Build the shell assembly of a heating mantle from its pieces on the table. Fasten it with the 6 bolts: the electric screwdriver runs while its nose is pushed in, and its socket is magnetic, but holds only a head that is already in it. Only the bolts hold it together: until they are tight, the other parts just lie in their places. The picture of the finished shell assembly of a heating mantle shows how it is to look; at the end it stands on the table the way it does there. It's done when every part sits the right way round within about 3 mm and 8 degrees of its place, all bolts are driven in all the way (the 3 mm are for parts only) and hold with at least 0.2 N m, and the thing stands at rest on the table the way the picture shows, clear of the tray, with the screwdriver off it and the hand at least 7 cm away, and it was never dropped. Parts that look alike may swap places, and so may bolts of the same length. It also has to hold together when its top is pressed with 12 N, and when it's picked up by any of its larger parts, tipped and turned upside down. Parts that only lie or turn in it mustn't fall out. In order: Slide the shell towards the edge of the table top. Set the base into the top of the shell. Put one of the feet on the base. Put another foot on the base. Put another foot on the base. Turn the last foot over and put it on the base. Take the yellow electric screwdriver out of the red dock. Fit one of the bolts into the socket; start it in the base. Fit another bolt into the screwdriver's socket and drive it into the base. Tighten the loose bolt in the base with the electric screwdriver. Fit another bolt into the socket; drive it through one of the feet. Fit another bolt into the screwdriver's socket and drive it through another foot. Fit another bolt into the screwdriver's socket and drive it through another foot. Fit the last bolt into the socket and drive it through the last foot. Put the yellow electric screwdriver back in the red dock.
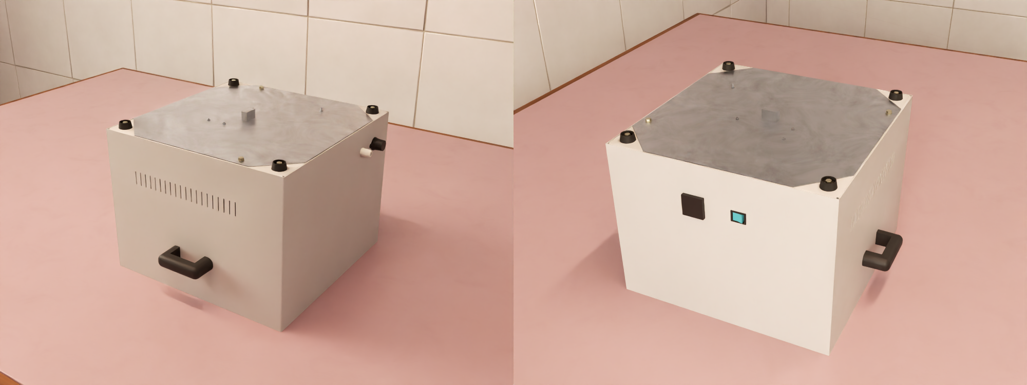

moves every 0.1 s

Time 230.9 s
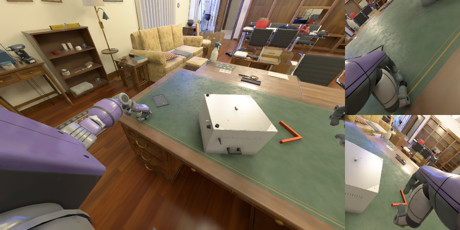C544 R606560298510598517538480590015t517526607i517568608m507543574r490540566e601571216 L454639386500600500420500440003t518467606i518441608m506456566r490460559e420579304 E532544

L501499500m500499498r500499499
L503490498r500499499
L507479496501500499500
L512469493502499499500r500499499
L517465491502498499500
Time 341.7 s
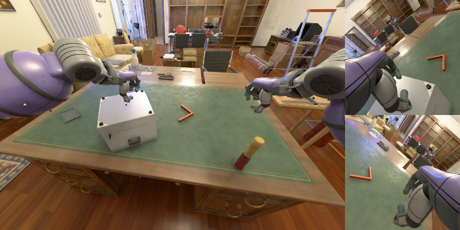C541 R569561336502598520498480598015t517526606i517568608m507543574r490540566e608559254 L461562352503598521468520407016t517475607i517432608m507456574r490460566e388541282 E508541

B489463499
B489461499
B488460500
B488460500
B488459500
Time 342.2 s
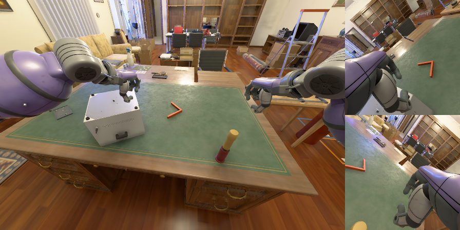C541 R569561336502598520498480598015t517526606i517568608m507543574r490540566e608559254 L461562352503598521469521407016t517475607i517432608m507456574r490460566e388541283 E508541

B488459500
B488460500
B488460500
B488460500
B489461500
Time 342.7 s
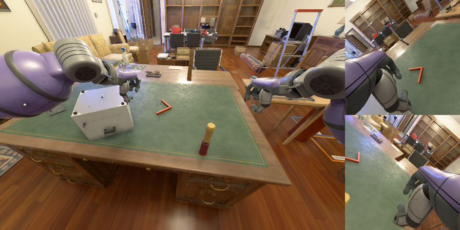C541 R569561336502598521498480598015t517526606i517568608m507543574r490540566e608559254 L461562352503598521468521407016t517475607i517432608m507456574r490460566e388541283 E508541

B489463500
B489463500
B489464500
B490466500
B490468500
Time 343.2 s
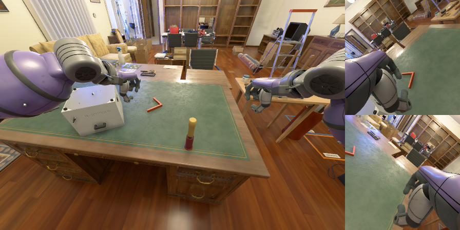C541 R569561336502598521498480598015t517526606i517568608m507543574r490540566e608559254 L460561352503598521468521407016t517475607i517432608m507456574r490460566e388541282 E508541

B491470499
B492472499
B493475500
B493478500
B494480500
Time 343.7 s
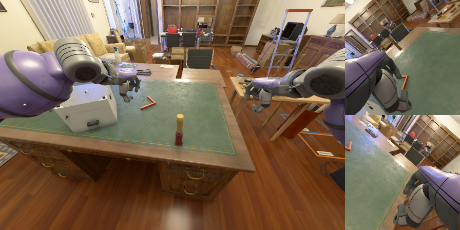C541 R569561336502598520498480598015t517526606i517568608m507543574r490540566e608559253 L461562352503598521469520407016t517475607i517432608m507456574r490460566e389541282 E508541

B495484500
B496486500
B497489500
B498492500
B499495500
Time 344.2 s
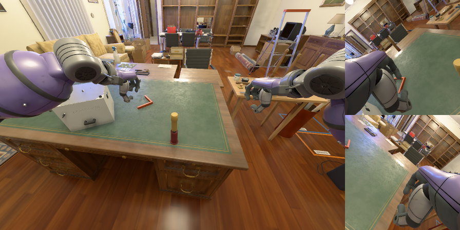C541 R569561336502598521498480598015t517526606i517568608m507543574r490540566e609559253 L460562352503598521469521407016t517475607i517432608m507456574r490460566e389541282 E508541

hold
hold
hold
hold
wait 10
Lt500499500
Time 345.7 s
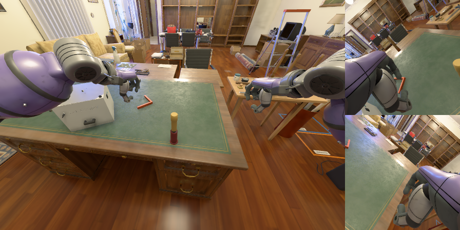C541 R569561336502598520498480598015t517526606i517568608m507543574r490540566e610559253 L461562352503598521469521407016t517475607i517432608m507456574r490460566e390541282 E508541

Lt510494502i501498500m499499503r500500501
Lt534478501i502494499m499495512r499498508
Lt547460491i503491498m498481526r498490522
Lt540447478i504491498m499467531r497473534
Lt516447470i504493498m499467524r497467530
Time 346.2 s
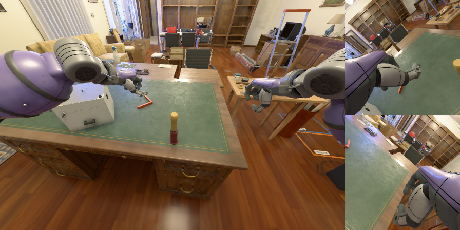C541 R569561336502598520498480598015t517526606i517568608m507543574r490540566e610559253 L461562352503598521469520407000t569431597i521422606m504433604r488445594e390541282 E508541

Lt501466479r498473517
Lt495483488m500489504r500487506
Lt496494497r500493502
Lt497499500
Lt499499500
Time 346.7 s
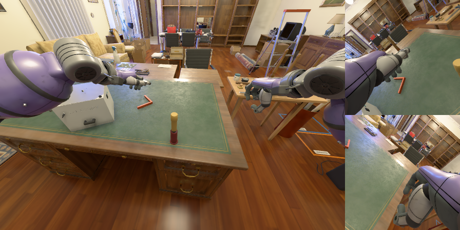C541 R569561336502598520498480598015t517526606i517568608m507543574r490540566e610559253 L461562352503598521468521407000t564405580i523420605m504417611r487422606e390541282 E508541

hold
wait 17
L501501500500499498500
L502504499499498492500
L502507499498497487500
L502509499498496485500
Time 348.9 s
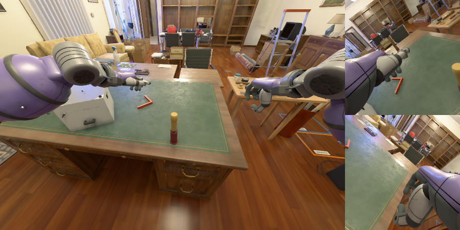C541 R569561336502598520498480598015t517526606i517568608m507543574r490540566e610559253 L462563351512597519473522406000t565404580i523420605m504416611r487422606e388542279 E508541

L504510498498495483500
L504511498498495482500
L504511498498496482500
L504511499499496482500
L504511499499495482500
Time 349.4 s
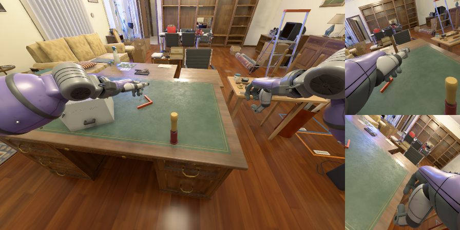C541 R569561336502598521498480598015t517526606i517568608m507543574r490540566e610559253 L465568351541590518488525404000t565404580i523420605m504416611r487422606e384545272 E508541

L504512498498495482500
L505511498498495482500
L504512499498495481500
L504512499498495482500
L504512499498495482500
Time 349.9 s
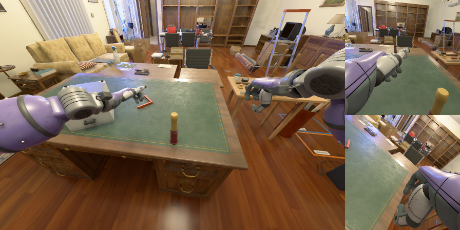C541 R569561336502598520498480598015t517526606i517568608m507543574r490540566e610559253 L468574350566572520505522403000t565404580i523420605m504416611r487422606e382549266 E508541

L505512498498495482500
L506512498498496482500
L506512498498496482500e502518492
L505512498498495483500
L506513498498495482500
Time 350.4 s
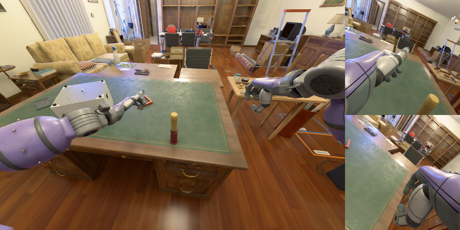C541 R569561336502598520498480598015t517526606i517568608m507543574r490540566e610559253 L471579349584548524520514403000t565404580i523420605m504416611r487422606e382558262 E508541

L506513498498495482500
L506513498498495483500
L506513498498495482500
L507513498498495482500
L508515499498495482500
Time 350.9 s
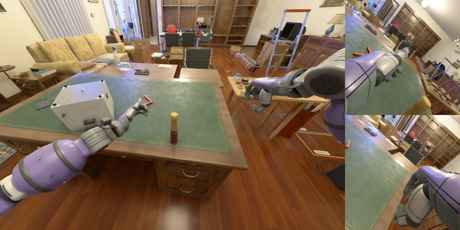C541 R569561336502598520498480598015t517526606i517568608m507543574r490540566e610559253 L475585348593520530531502405000t565404580i523420605m504416611r487422606e391578253 E508541

L510516500498495482500
L512517500498495483500
L514519502499496486500
L516519505499498492500
L514515505500499497500
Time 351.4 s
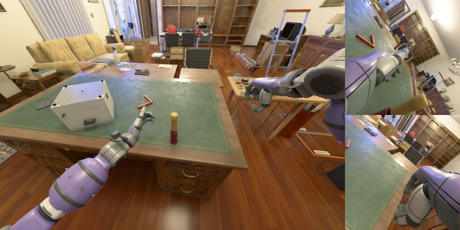C541 R569561336502598520498480598015t517526606i517568608m507543574r490540566e610559253 L482593349593497537536490407000t565404580i523420605m504416611r487422606e408596246 E508541

L508508503
hold
hold
hold
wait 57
L501500500
